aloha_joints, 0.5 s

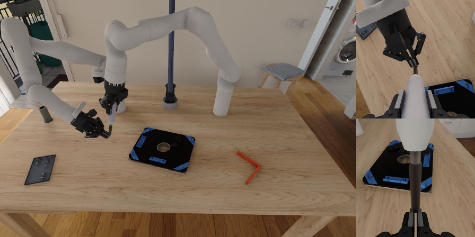R joints -71 61 -61 117 1 41 104, 410 -297 119, 7 78 -62, 100 -10 -1, 3. L joints 50 44 -7 48 -5 77 64, 417 -230 280, -3 -25 -97, -88 46 -9, 30. Camera 1072 28 783, -77 2 -64, 0 100 4
[0.871, 0.773, -0.128, 0.833, -0.083, 1.352, 1.119, 0.35, -1.231, 1.072, -1.061, 2.038, 0.024, 0.712, 1.817, 0.03]

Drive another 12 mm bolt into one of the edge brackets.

[0.870, 0.769, -0.129, 0.843, -0.083, 1.342, 1.120, 0.00, -1.229, 1.070, -1.060, 2.039, 0.025, 0.710, 1.816, 0.21]
